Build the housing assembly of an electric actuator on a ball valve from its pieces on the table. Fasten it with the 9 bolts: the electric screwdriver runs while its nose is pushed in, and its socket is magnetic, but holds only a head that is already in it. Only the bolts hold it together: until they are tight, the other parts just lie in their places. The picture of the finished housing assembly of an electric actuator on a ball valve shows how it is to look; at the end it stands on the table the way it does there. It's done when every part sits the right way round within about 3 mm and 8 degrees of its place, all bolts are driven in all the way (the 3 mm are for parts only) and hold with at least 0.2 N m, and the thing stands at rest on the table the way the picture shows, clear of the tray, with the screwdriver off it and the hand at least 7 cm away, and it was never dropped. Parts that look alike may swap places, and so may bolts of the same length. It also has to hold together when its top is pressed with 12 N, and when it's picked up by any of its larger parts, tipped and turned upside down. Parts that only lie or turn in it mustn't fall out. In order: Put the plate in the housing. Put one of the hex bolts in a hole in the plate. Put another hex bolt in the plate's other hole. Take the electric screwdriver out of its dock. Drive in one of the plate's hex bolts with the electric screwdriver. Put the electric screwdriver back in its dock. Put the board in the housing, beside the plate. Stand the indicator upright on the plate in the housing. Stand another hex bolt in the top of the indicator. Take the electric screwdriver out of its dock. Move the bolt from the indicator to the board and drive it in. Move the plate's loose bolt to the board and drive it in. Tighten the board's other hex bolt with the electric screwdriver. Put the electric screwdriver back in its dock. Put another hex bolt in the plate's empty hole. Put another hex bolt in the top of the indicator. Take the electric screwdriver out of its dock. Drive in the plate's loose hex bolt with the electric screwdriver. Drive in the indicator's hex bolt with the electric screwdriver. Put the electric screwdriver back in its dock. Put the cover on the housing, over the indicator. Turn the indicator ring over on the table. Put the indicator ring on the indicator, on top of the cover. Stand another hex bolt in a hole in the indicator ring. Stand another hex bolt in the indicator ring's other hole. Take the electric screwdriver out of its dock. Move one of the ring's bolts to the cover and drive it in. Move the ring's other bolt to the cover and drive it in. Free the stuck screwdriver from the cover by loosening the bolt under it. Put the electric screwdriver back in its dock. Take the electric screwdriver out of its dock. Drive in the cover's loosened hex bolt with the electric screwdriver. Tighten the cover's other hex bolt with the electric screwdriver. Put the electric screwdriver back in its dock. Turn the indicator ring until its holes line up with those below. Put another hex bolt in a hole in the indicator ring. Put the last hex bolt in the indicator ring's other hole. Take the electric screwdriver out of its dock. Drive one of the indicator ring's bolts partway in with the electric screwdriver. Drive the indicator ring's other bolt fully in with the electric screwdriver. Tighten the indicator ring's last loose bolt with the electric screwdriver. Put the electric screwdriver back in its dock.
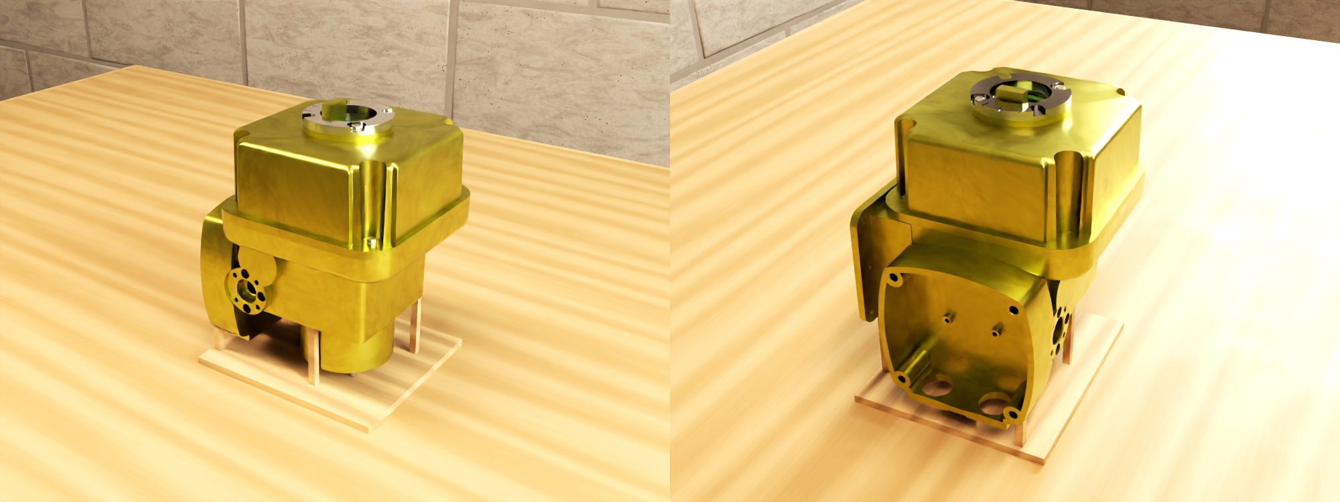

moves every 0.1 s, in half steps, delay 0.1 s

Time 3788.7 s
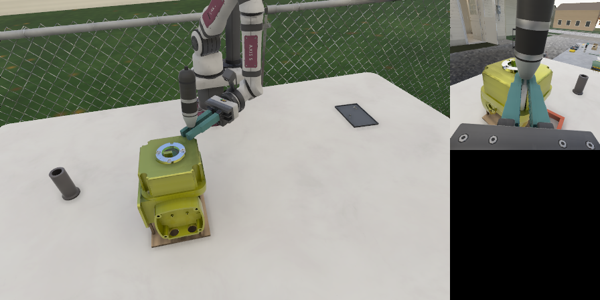C541 R474590367432508427427503568010

hold
hold
hold
hold
hold
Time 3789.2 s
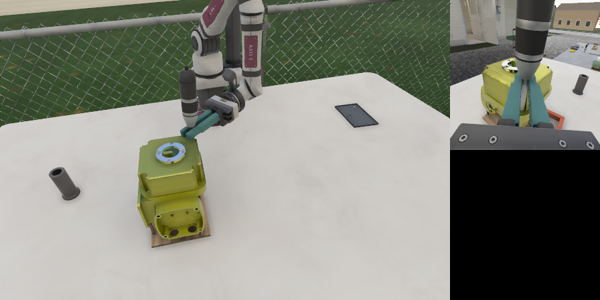C541 R474590367432508427427503568010

hold
hold
hold
hold
hold
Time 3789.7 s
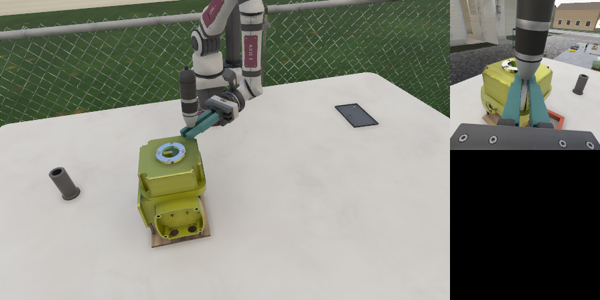C541 R474589367432508427427503568010

hold
hold
hold
hold
hold
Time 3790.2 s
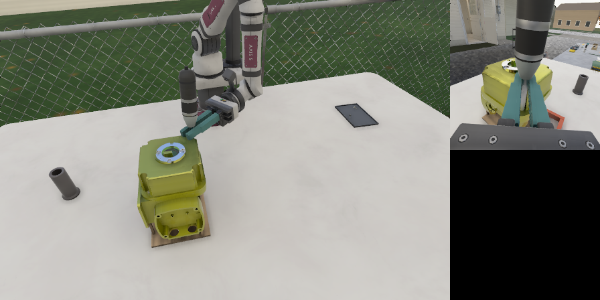C541 R474589367432508427427503568010

hold
hold
hold
hold
hold
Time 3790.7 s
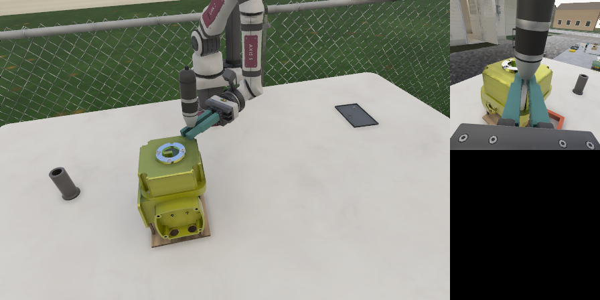C541 R474589367432508427427503568010

hold
hold
R497500504500500500515
R497500504500502500512
hold
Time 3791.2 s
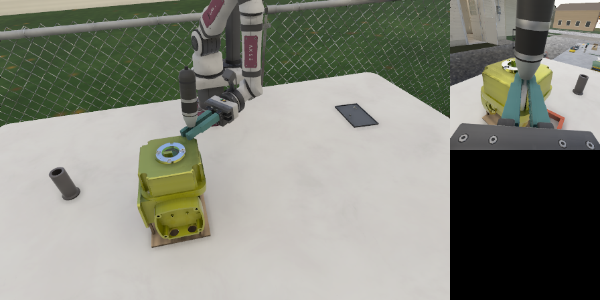C541 R474590367433508427427504568010

hold
R500498500
R500498500501510502500
R498498501500522500500
R496500502499532498500
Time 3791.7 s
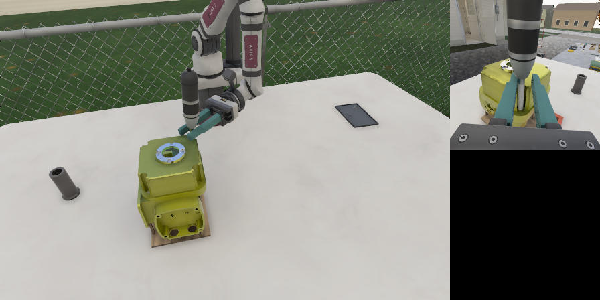C541 R473589368428508431431503572022

R497500504499534498500
R499500503500534500500
R499498503500534500500
R497498504499534498500
R498498505497534499500
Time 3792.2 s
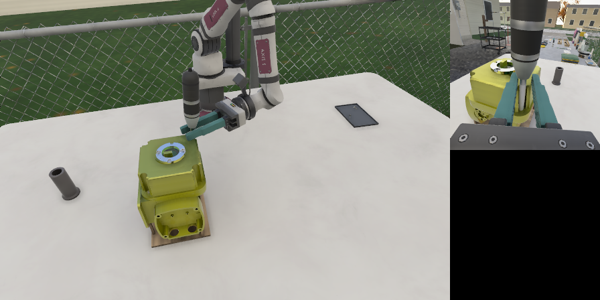C541 R473589369411509456456504590022

R500500504497534499500
R500500504498534501500
R497500504498532501500
R497500504498532501500
R499500503500532500500
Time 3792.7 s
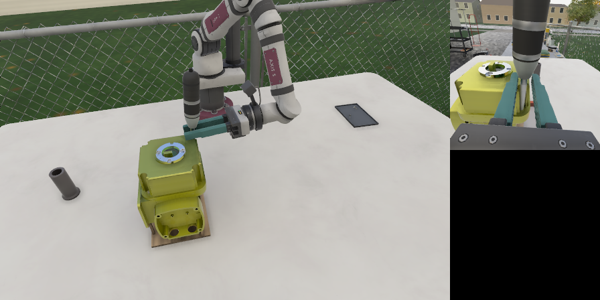C541 R473589370401509485486505599022

R500500504500534500500
R498500505498534501500
R500498504498532501500
R500498504498532501500
R500498504498532501500
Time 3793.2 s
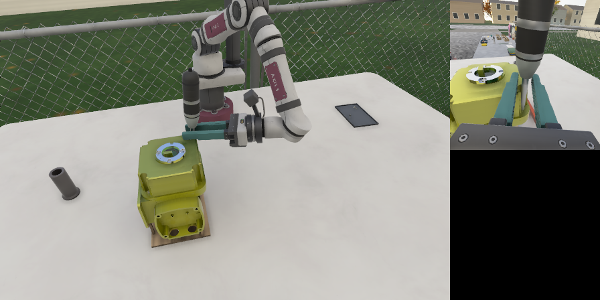C541 R473589371402509516517506598022

R499500503500524500500
hold
hold
R500500500500500500478
hold
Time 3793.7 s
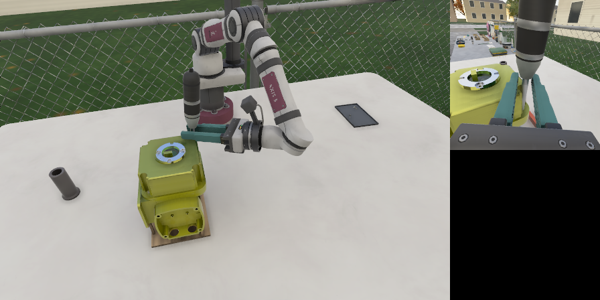C541 R473589372405510530530506595022

hold
hold
R500500500
hold
R500500500500500500500
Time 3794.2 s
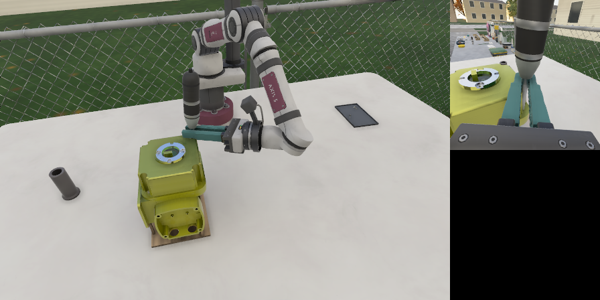C541 R473589372405510530530506595010

hold
hold
R500500500500490500500
R501500497500476500500
R501500497500468500500
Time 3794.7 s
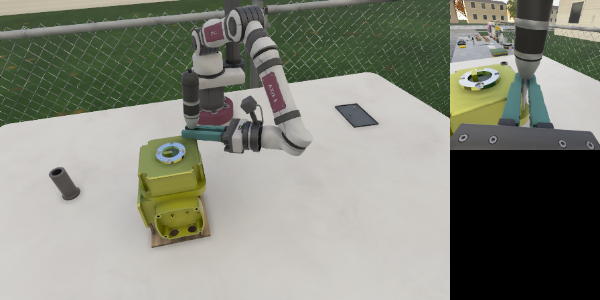C541 R473589372404509525526507596009

R501500497502466499500
R500500496502466499500
R500500496502466499500
R501500497502468499500
R501500497502468499500
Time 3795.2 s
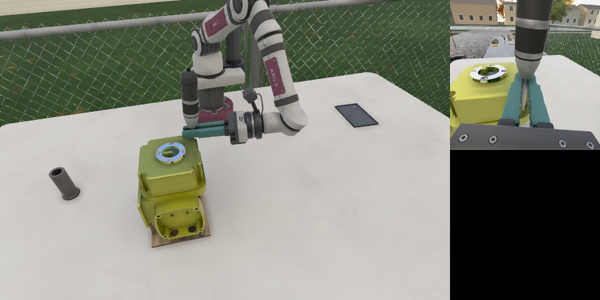C541 R472590370401509493494507600009

R501500497502468499500
R501500497502468499500
R501500497502466499500
R501500497503466501500
R504500498501468502500
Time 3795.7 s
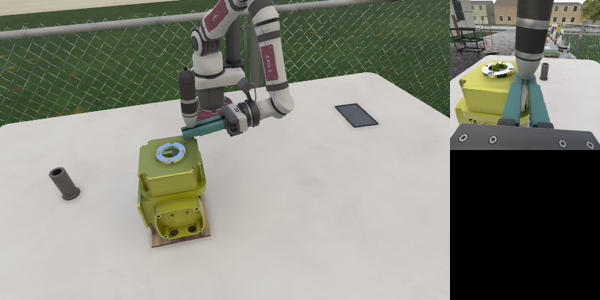C541 R472590369408509463464508593010

R503500496501468502500
R502500499503478501500
hold
hold
hold
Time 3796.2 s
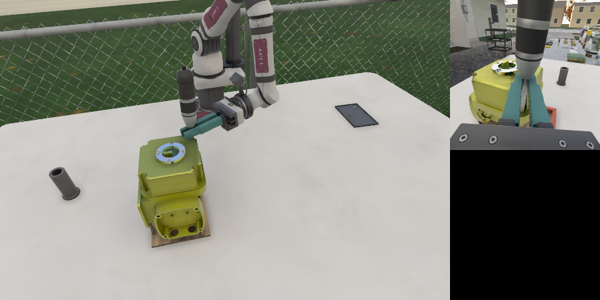C541 R473589368416508446446507584010

hold
hold
hold
hold
hold
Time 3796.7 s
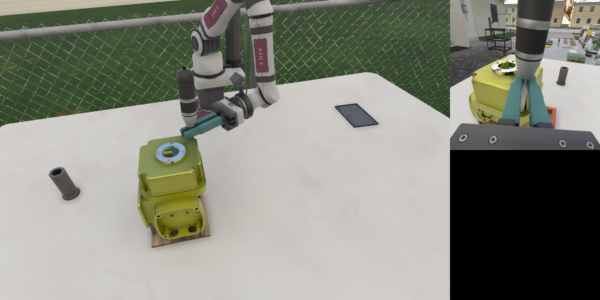C541 R473589368416508446447507584010

hold
hold
R501500502502500499514
hold
R501500502503500501500
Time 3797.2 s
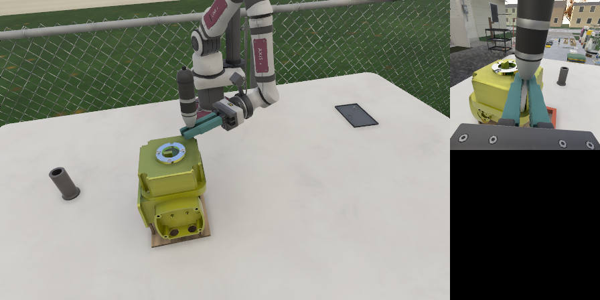C541 R473589368416509446447508584011

R500500500
hold
R501500502
R506498506
R515498510
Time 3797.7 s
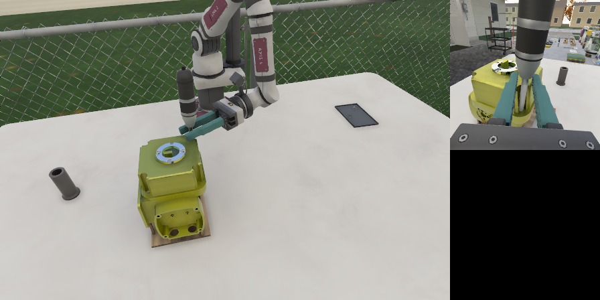C541 R473589369416509446446506584024

R521496514
R525496516
R527496517497500499540
R526494515491504496540
R525494512483506493540
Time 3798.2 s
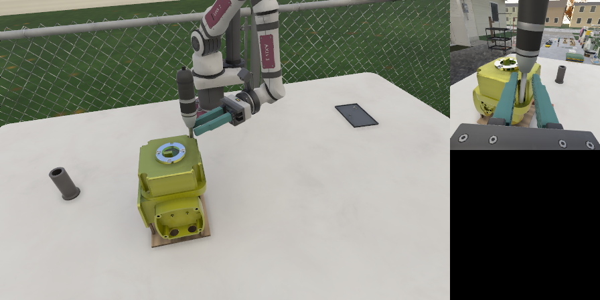C541 R479588373416508446446508584029

R520494507474508489540
R515492503465510485529
R513492502458510482500
R512494501454512482500
R512494501454512482500
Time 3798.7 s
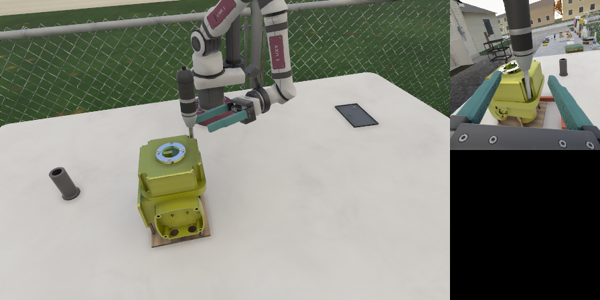C541 R484587374413504451456539581080

R512494501454512482500
R512494501459510483500
R509496500465510485500
R505498502474508489500
R503498501483504493500
